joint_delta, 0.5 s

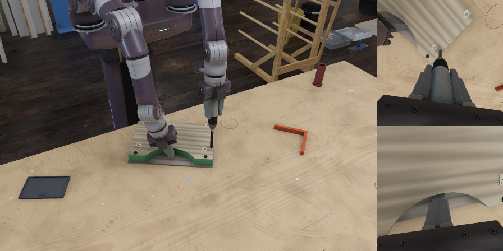R joints -8 77 15 73 54 22 -15, 468 -64 34, -2 30 -95, 48 84 26, 0. L joints -14 58 4 83 0 33 14, 526 76 205, 1 0 -100, 0 100 0, 32. Torso joints 844. Base. Camera 1332 -429 899, -70 36 -62, 46 89 -1

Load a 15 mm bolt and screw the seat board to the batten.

R498505502495506499498500 L499499500501495498505490 B500500500
